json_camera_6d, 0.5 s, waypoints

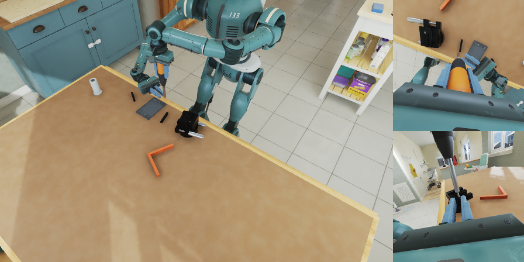R -183 -184 1289, 67 59 -44, -74 51 -44, 13. L -156 -260 1153, -1 64 77, -90 -35 28, 35. Base. Camera 1019, 0 -64 -77
{"right": {"position": [-0.183, -0.184, 1.289], "rotation": [0.030, -0.620, -0.784, -0.739, 0.515, -0.435], "gripper": 0.013}, "left": {"position": [-0.156, -0.260, 1.153], "rotation": [-0.445, 0.690, -0.572, -0.896, -0.346, 0.279], "gripper": 0.035}, "base": [0.000, 0.000, 0.000]}

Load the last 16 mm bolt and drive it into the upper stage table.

{"right": {"position": [-0.190, -0.191, 1.295], "rotation": [0.029, -0.620, -0.784, -0.738, 0.516, -0.435], "gripper": 0.013}, "left": {"position": [-0.112, -0.238, 1.139], "rotation": [-0.858, 0.391, -0.332, -0.513, -0.665, 0.543], "gripper": 0.026}, "base": [0.000, 0.000, 0.000]}
